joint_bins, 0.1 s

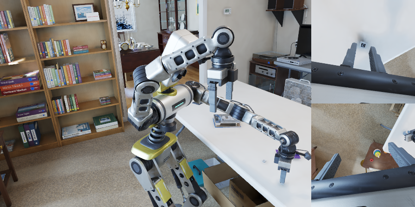R joints 148 24 -125 56 -44 115 -155, 442 -231 1277, 0 1 -100, -1 100 1, 110. L joints 71 8 -66 39 -118 88 34, 596 127 798, 0 0 -100, 12 -99 0, 30. Torso joints 365. Base. Camera 755 -923 1580, -61 70 -37, 77 63 -8

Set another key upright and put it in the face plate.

128 128 128 128 128 128 128 255 127 127 127 125 128 126 127 69 128 128 128 128
